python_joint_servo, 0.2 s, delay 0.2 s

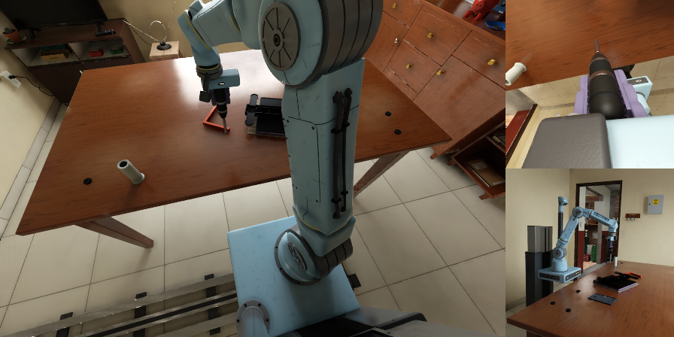R joints -15 19 6 96 -24 77 3, 512 162 256, 1 0 -100, -5 -100 -1, 32. Torso joints 423. Base. Camera 8 168 636, 52 -13 -84, -24 -97 0
arm.servo_j([-0.266, 0.328, 0.103, 1.668, -0.416, 1.338, 0.049])
arm.gripper.move(0.032)
torso.move(0.423)
base.move(0.000, 0.000, 0.000)

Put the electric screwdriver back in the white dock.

arm.servo_j([-0.435, 0.390, 0.139, 1.541, -0.469, 1.422, 0.233])
arm.gripper.move(0.000)
